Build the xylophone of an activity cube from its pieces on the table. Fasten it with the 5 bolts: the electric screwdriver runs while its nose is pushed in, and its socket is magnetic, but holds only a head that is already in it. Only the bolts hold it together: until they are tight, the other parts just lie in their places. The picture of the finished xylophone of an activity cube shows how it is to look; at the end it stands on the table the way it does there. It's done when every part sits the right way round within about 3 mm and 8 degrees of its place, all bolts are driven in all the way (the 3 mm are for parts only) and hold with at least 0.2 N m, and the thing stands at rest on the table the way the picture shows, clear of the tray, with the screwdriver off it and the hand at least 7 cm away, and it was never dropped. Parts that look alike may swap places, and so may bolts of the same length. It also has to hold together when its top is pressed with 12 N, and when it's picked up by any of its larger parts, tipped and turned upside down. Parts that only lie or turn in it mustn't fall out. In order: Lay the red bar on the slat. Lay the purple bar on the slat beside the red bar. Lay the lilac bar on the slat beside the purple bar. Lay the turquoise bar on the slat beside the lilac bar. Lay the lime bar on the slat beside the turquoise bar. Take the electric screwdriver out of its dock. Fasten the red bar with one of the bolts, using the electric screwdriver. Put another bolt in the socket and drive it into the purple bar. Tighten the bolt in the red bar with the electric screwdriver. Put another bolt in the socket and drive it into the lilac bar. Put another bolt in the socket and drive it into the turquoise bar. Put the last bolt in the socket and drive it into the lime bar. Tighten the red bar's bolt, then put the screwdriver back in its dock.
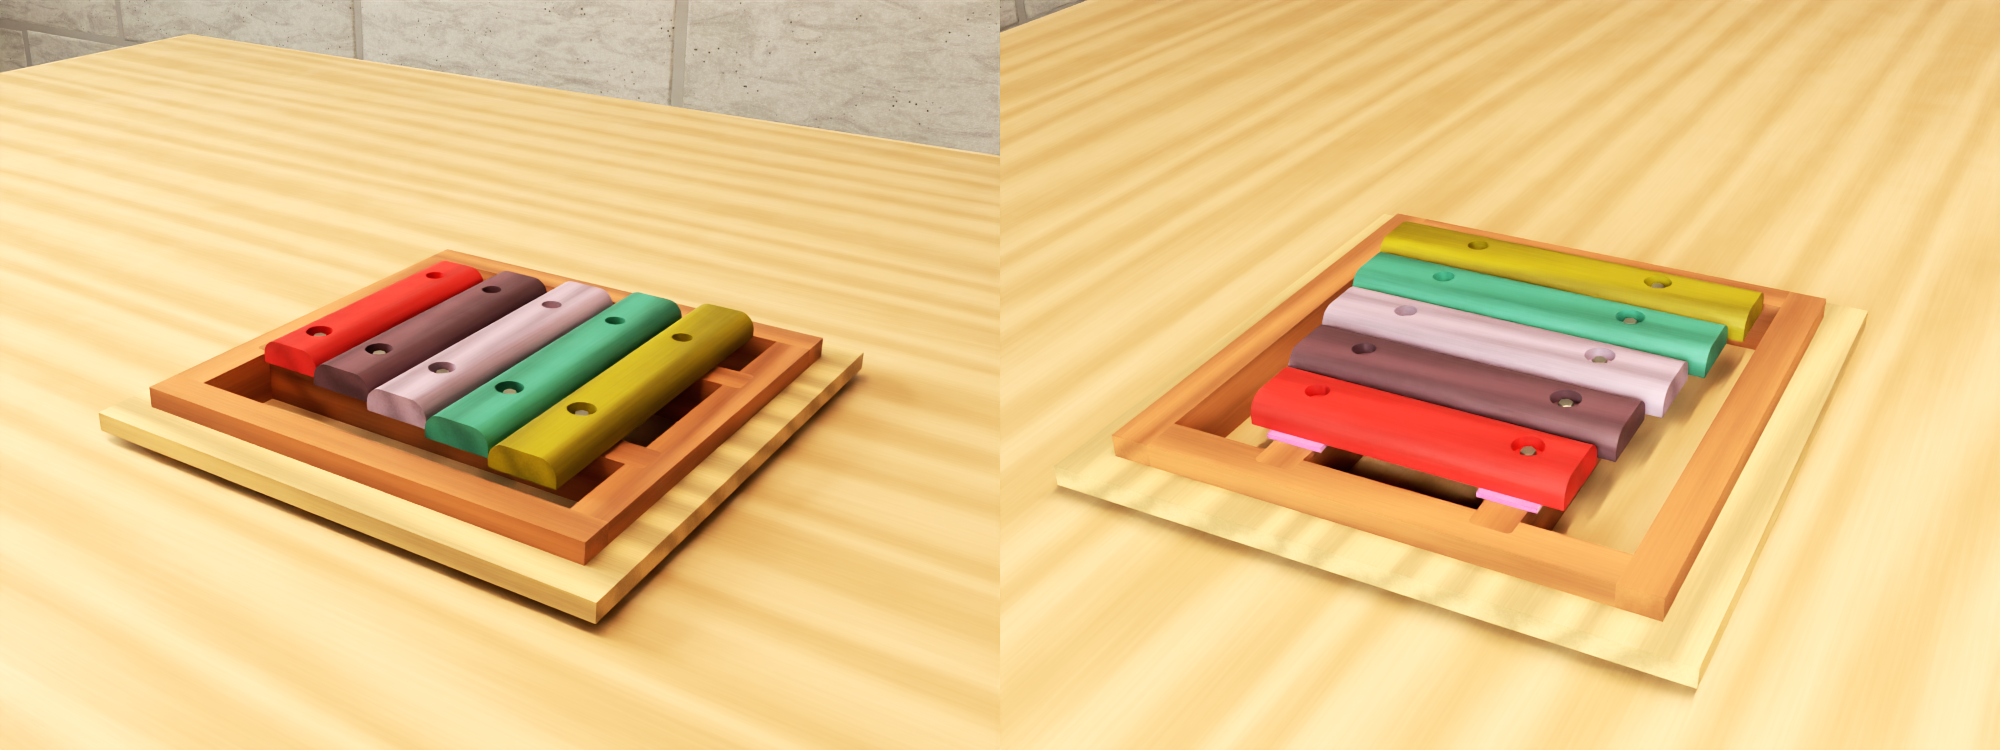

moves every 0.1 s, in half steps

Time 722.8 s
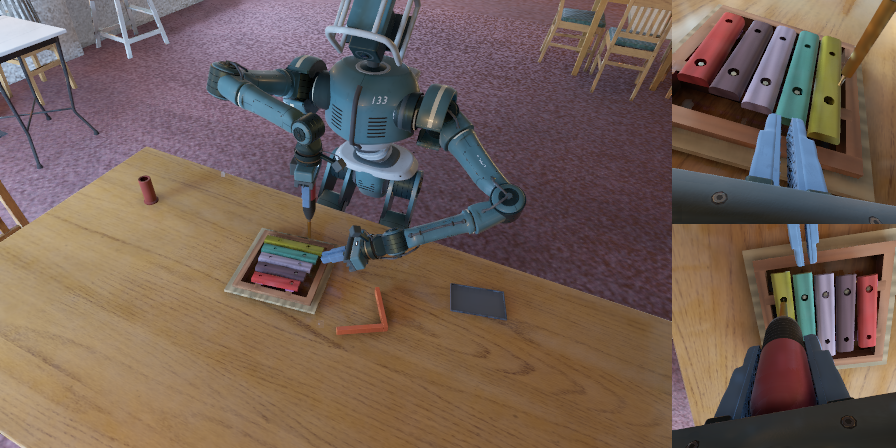C542 R488685478500600501480500402035e434625528 L498727464415550516518500598007e617676467

R496520502 L500510500
R498516501
R500508500
hold
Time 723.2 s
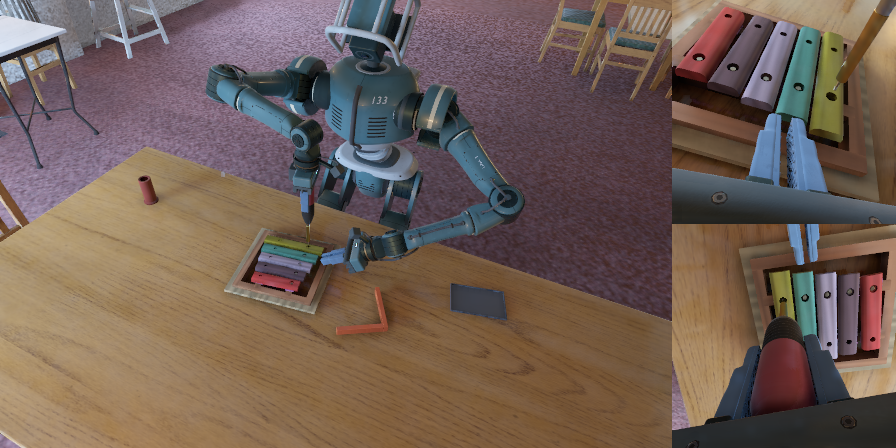C542 R487688478500600500480500402035e433627528 L498728464415550516518500598007e616677467

hold
hold
hold
hold
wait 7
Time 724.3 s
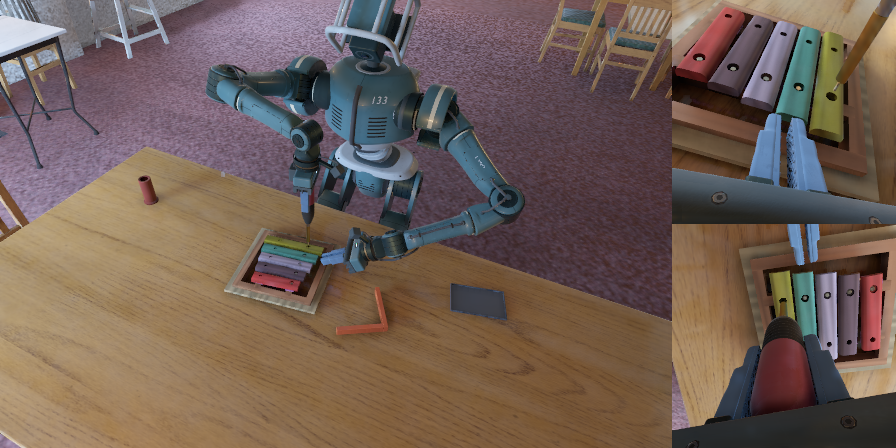C542 R487688478500600500480500402035e433627528 L498728464415550516518500598007e616677467

hold
hold
hold
hold
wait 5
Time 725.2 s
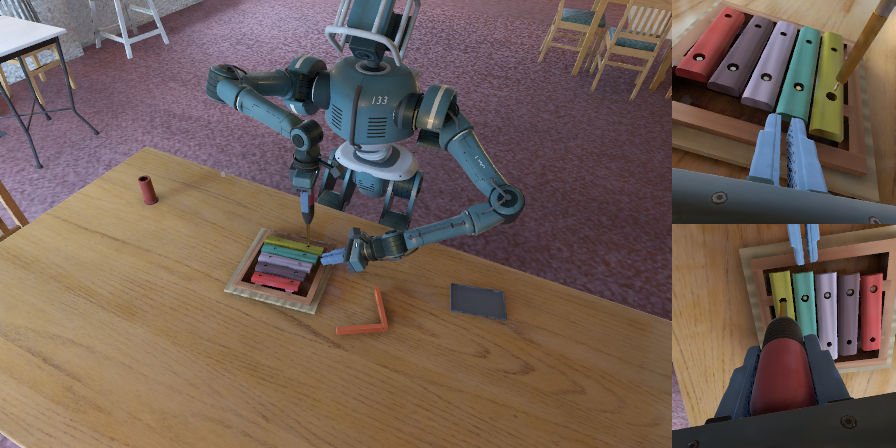C542 R487688478500600500480500402035e433627528 L498728464415550516518500598007e616677467

hold
hold
hold
hold
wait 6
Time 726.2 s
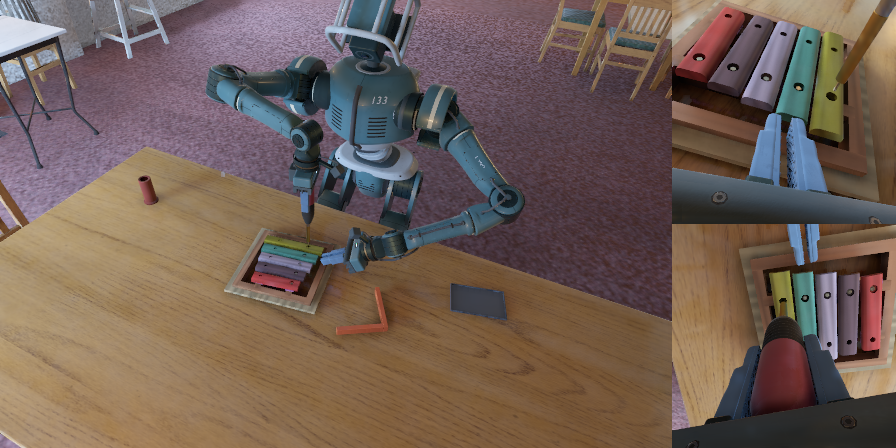C542 R487688478500600500480500402035e433627528 L498728464415550516518500598007e616677467

hold
hold
hold
hold
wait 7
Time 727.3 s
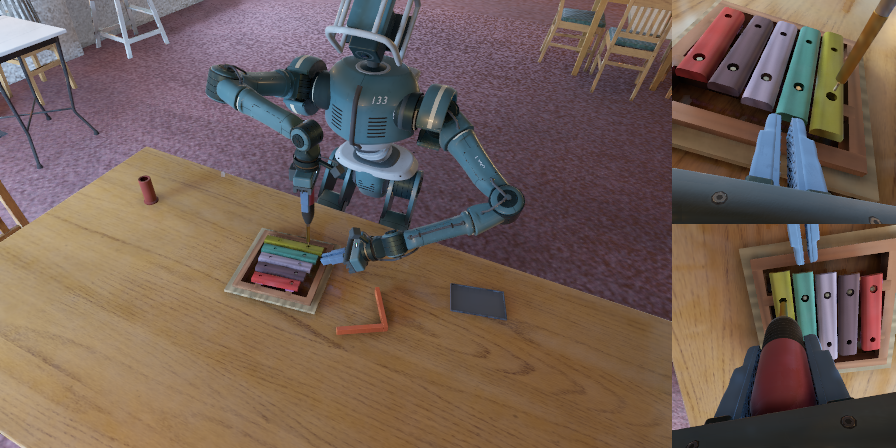C542 R487688478500600500480500402035e433627528 L498728464415550516518500598007e616677467

hold
hold
hold
hold
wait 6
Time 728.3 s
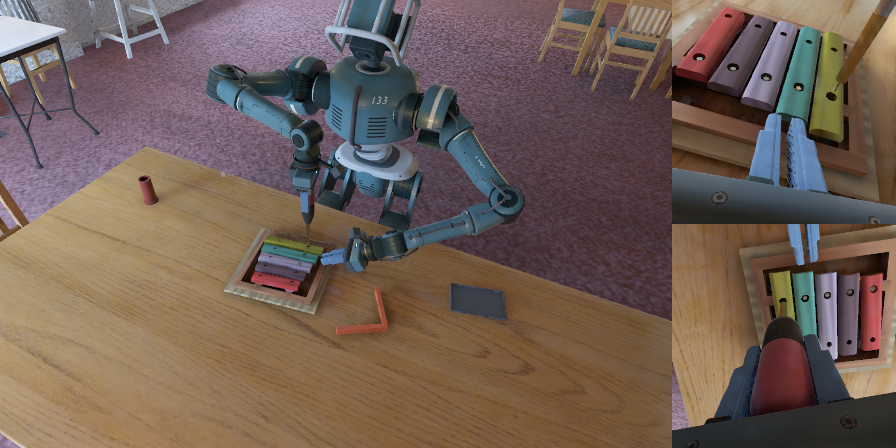C542 R487688478500600500480500402035e433627528 L498728464415550516518500598007e616677467

hold
hold
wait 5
R500500500
R500506500
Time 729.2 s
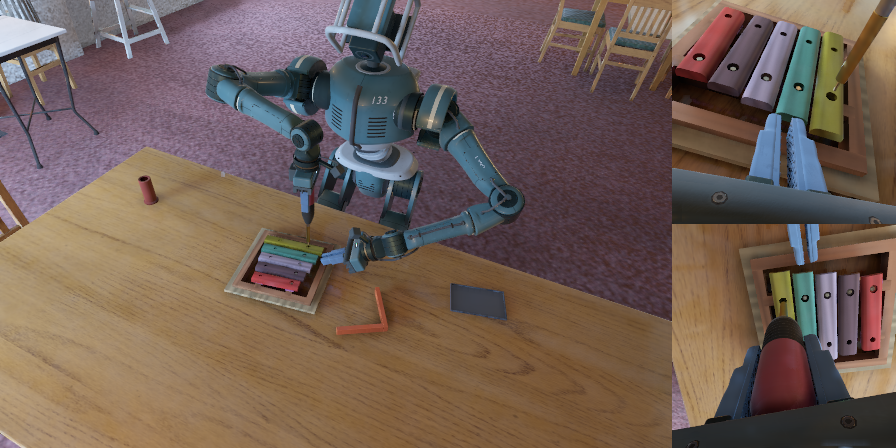C542 R487689478500600500480500402035e433627528 L498728464415550516518500598007e616677467

R498510501
R500512500
R500510500
R501506502
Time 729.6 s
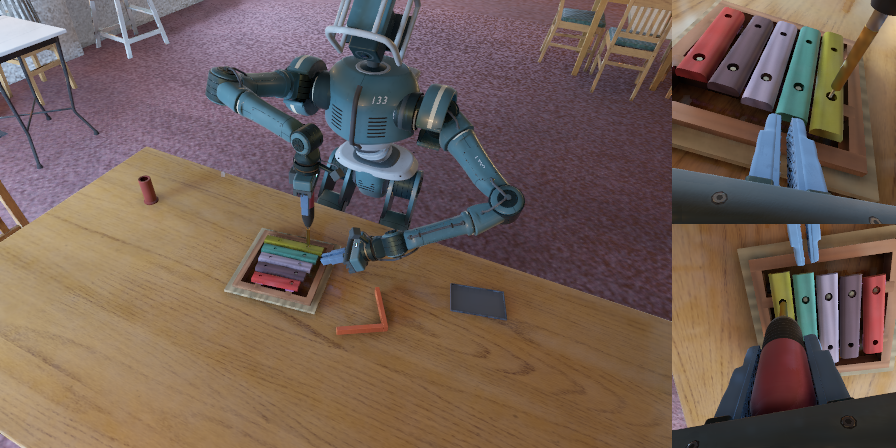C542 R487691478500600500480500402035e433628527 L498728464415550516518500598007e616677467

R501502502
R500502500
R499502498
R500500500
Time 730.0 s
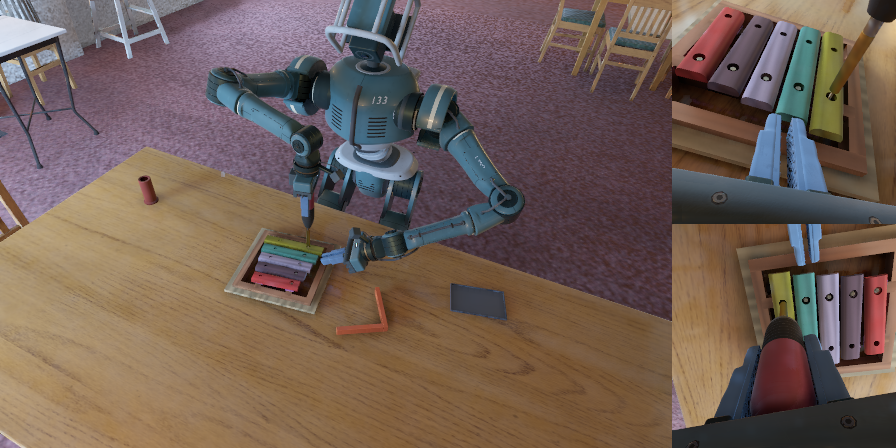C542 R487692478500600500480500402035e433629527 L498728464415550516518500598007e616677467

R502500504
hold
R499500503
R496498497
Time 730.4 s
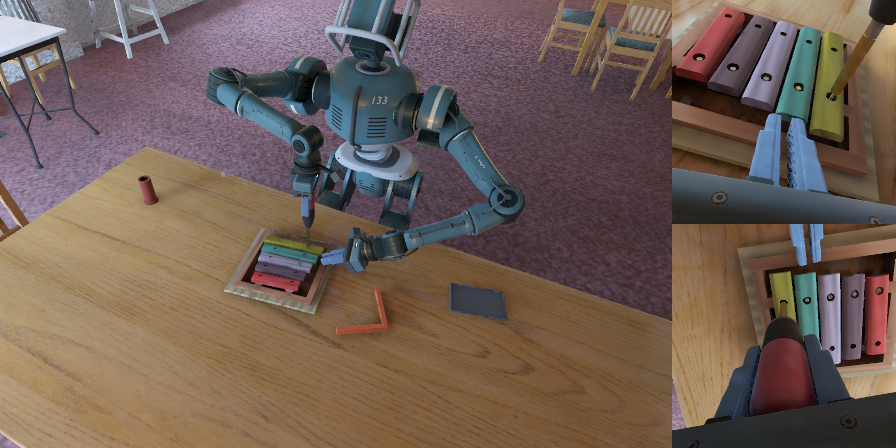C542 R487692479500600500480500402035e433629527 L498728464415550516518500598007e616677467

hold
R501498497
R504498500
R503498501
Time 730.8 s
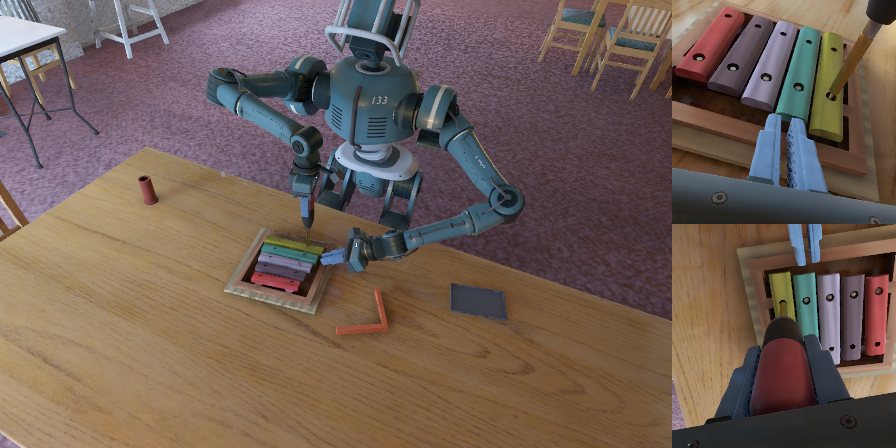C542 R487693478500600501480501402035e433629527 L498728464415550516518500598007e616677467

R499498503
hold
R499500498
hold
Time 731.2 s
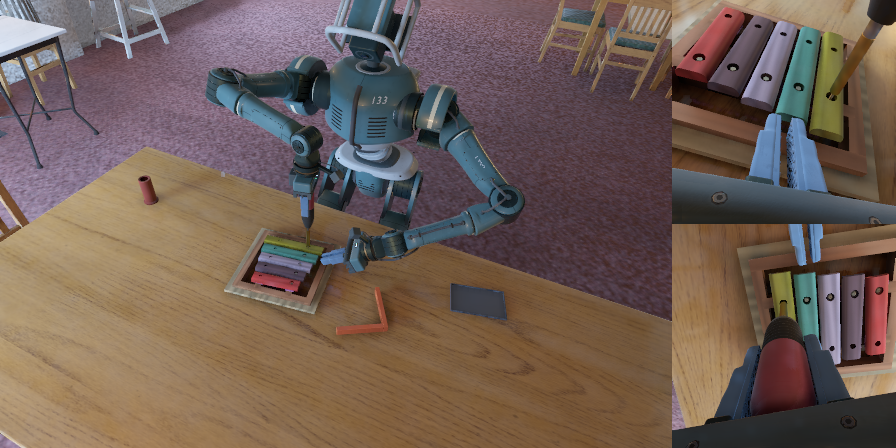C542 R487693478500600500480500402035e432629527 L498728464415550516518500598007e616677467

hold
hold
hold
hold
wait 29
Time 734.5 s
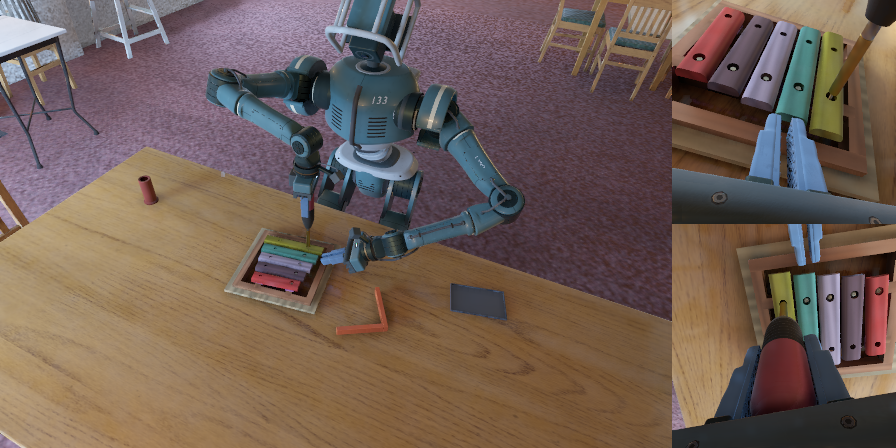C542 R487693478500600501480501402035e433629527 L498728464415550516518500598007e616677467

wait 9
R500498500 L501504502
R500500500 L500510504
R500502500 L498514505
R500504500 L496512506
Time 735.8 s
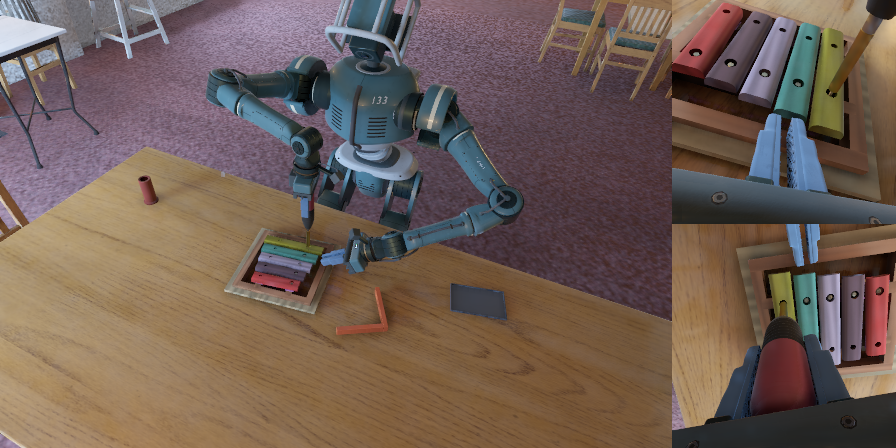C542 R487693478500600501480501402035e433630527 L498729465415550516518500598007e616678467

R501504502 L498510505
R501502502 L500506504
R500502500 L501504502
R499502498 L501504502501500497500
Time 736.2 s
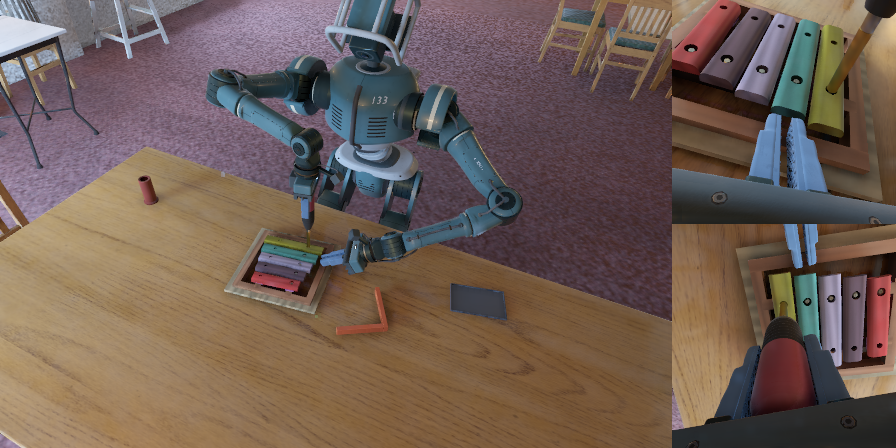C542 R487694478500600500480500402035e432630527 L498731466415550516518500598007e616679467

R499504498 L501506502
R500506500
R500508500
R500508500
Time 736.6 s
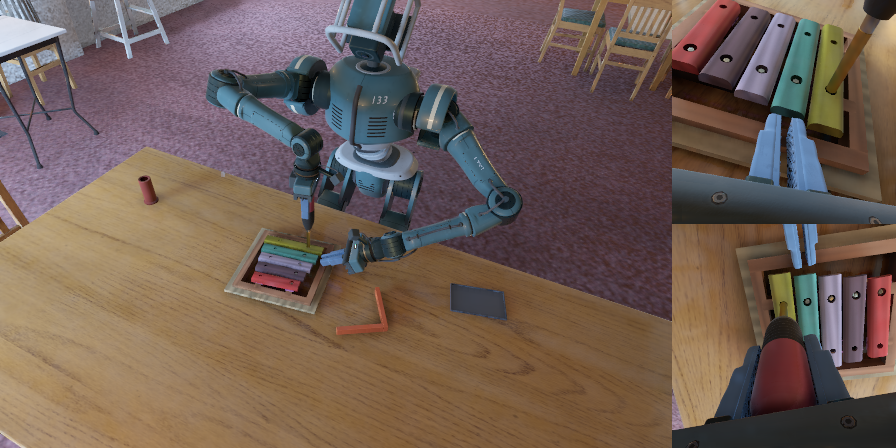C542 R487695478500600500480500402035e433630527 L498731466415550516518500598007e616678467

R500508500
R500508500
hold
hold
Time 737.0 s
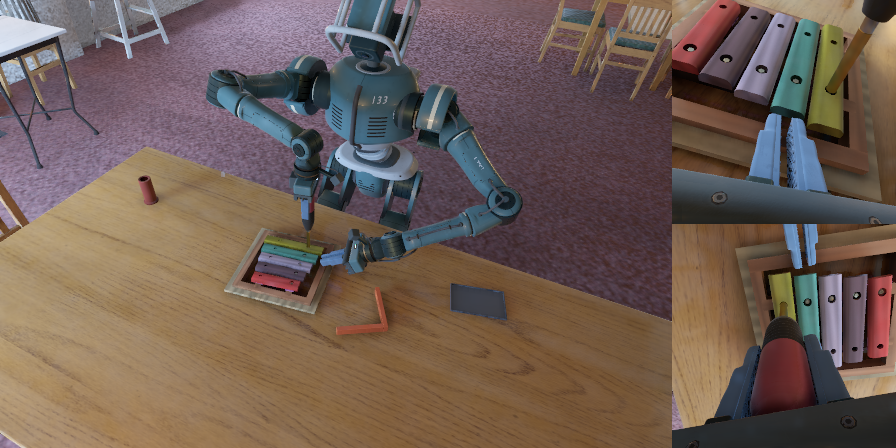C542 R487695478500600500480500402035e433630527 L498731466415550516518500598007e616678467

R500508500
hold
hold
hold
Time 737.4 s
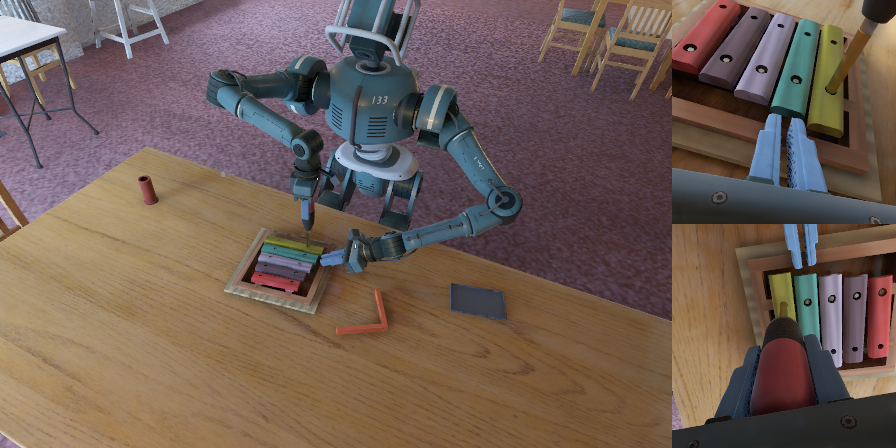C542 R487695478500600500480500402035e433630527 L498731466415550516518500598007e616678467

hold
R499508498
hold
hold
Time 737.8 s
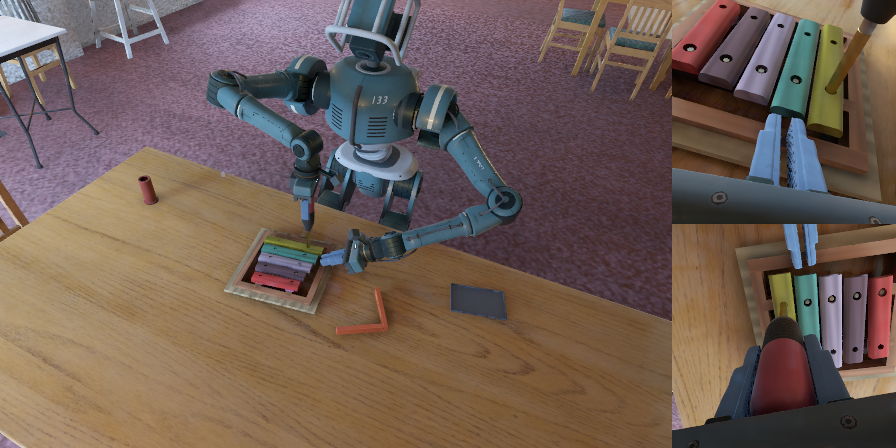C542 R487695478500600501480501402035e433631527 L498731466415550516518500598007e616678467

hold
hold
hold
hold
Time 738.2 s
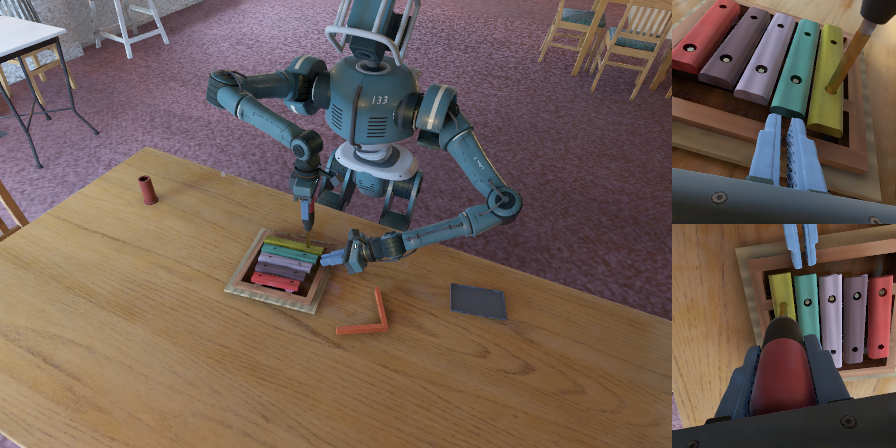C542 R487695478500600501480501402035e433631527 L498731466415550516518500598007e616678467

hold
hold
hold
hold
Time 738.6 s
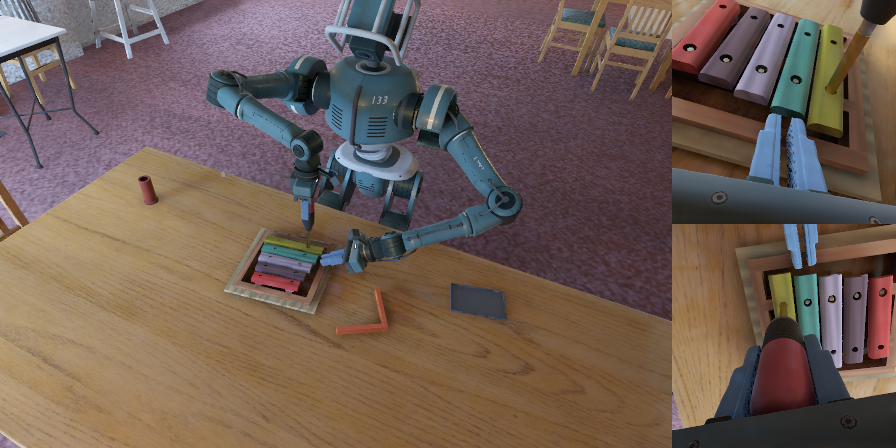C542 R487695478500600501480501402035e433631527 L498731466415550516518500598007e616678467

hold
hold
hold
hold
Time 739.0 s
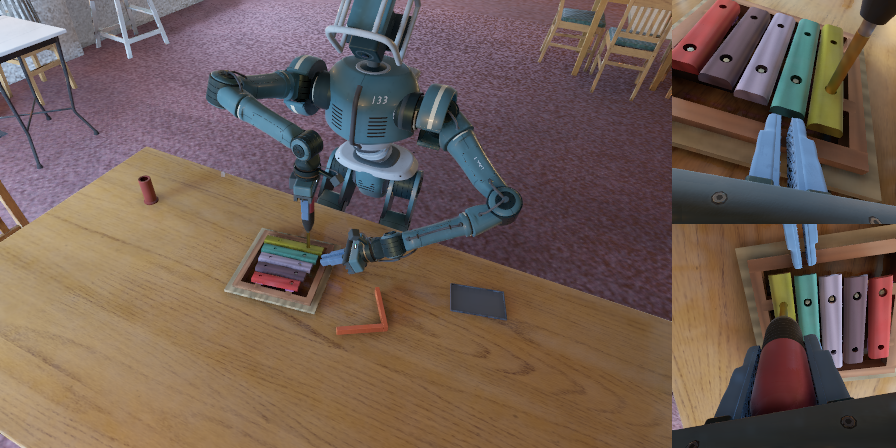C542 R487695478500600501480501402035e433631527 L498731466415550516518500598007e616678467

hold
hold
hold
hold
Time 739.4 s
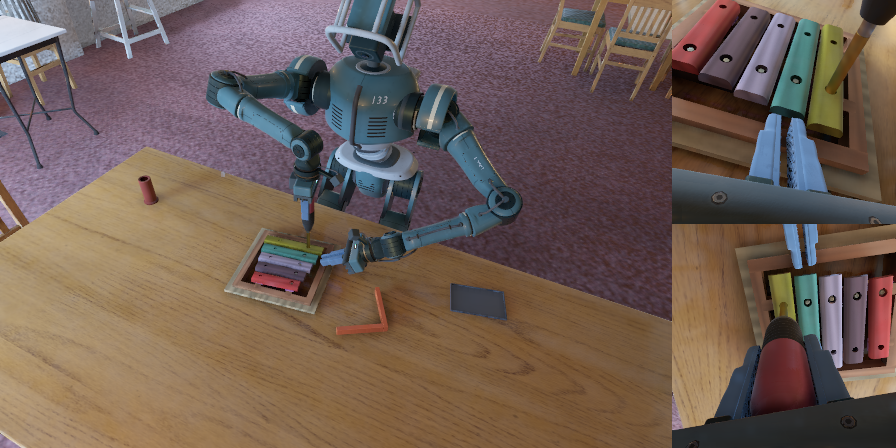C542 R487695478500600501480501402035e433631527 L498731466415550516518500598007e616678467

hold
hold
hold
hold
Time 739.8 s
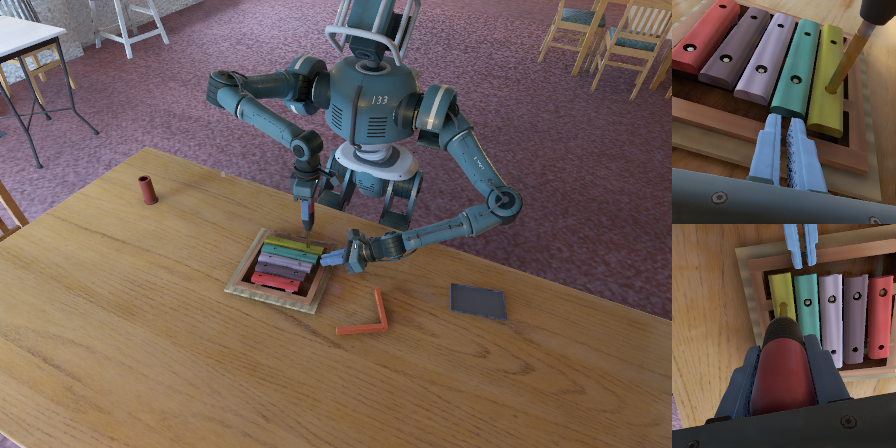C542 R487696478500600501480501402035e433631527 L498731466415550516518500598007e616678467

hold
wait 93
R500506500
hold
hold
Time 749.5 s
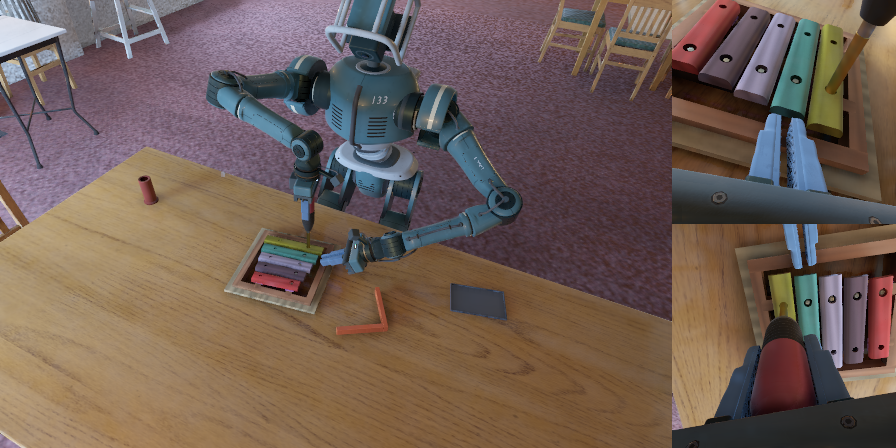C542 R487696478500600501480500402035e433631527 L498731466415550516518500598007e616678467

R500506500
hold
hold
R500506500
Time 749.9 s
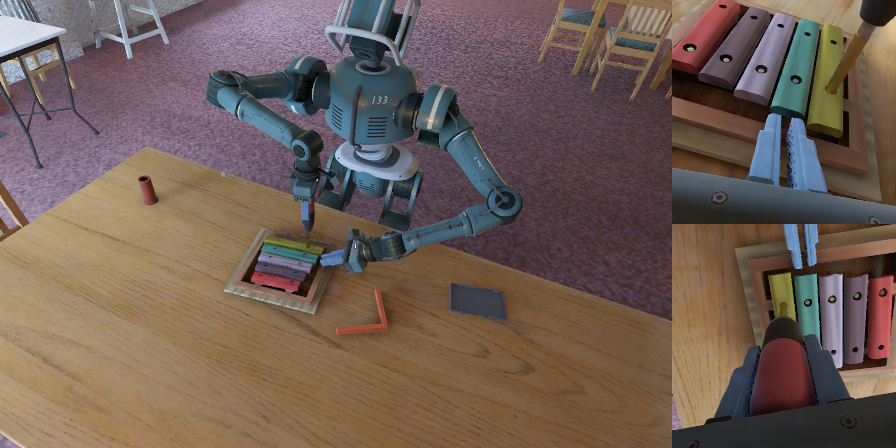C542 R487696478500600500480500402035e433631527 L498731466415550516518500598007e616678467

hold
hold
hold
R500508500
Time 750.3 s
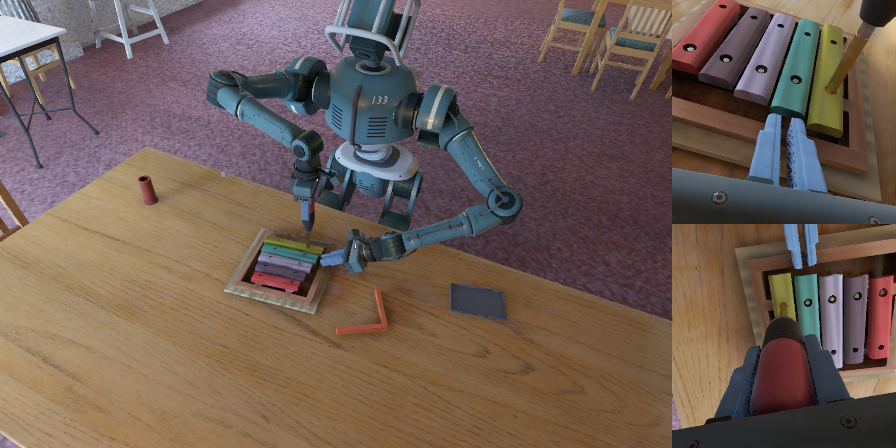C542 R487696478500600500480500402035e433631527 L498731466415550516518500598007e616678467

hold
hold
hold
R499508498
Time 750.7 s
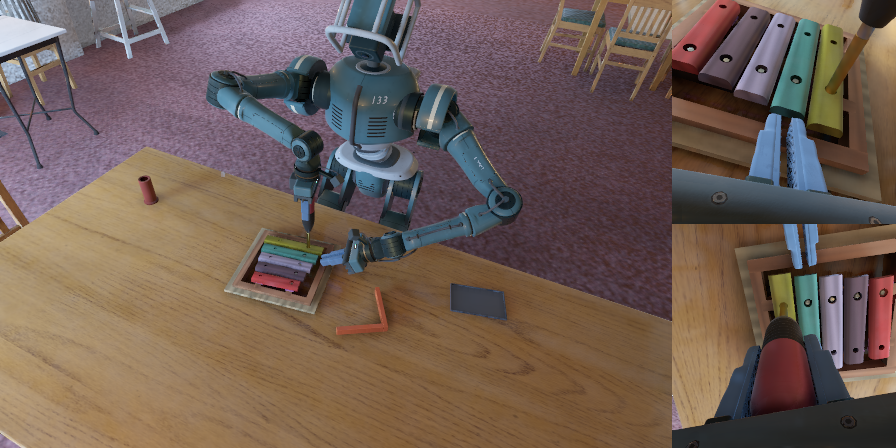C542 R487696478500600500480500402035e433631526 L498731466415550516518500598007e616678467

hold
hold
hold
hold
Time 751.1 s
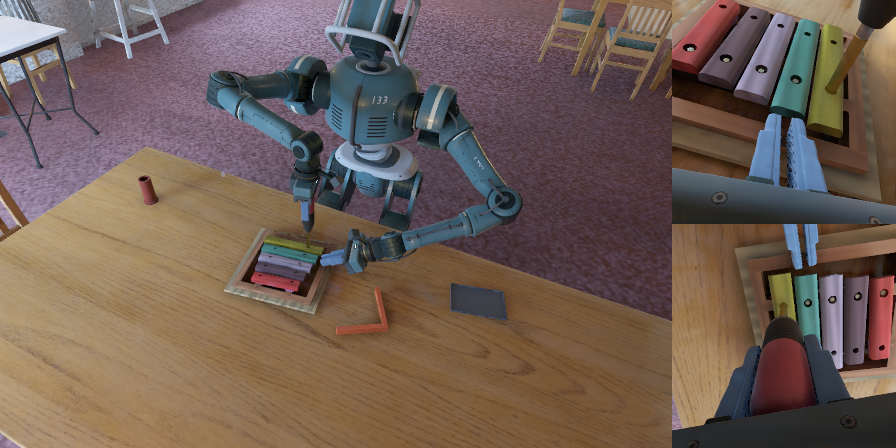C542 R487696478500600501480501402035e433631526 L498731466415550516518500598007e616678467

hold
R500508500
hold
hold
